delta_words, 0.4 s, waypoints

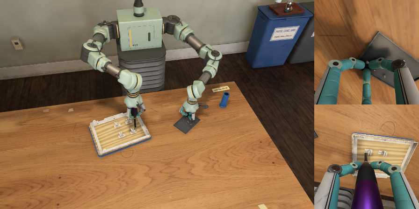R -109 995 857, -2 100 -1, -100 -2 -1, 24, tips 0 -22 144, 17 9 144, -17 9 144. L 217 1159 991, -2 99 11, 35 11 -93, 11, tips 0 14 133, 12 -7 133, -12 -7 132. Base. Camera 1165, 1 73 68, 100 -2 0

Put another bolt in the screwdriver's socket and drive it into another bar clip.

R up 1 close 15t502525485i469479473m522486485 L left 1 down 4 tipaway 0 close 6t500497498i496502497m503502498 B500500500
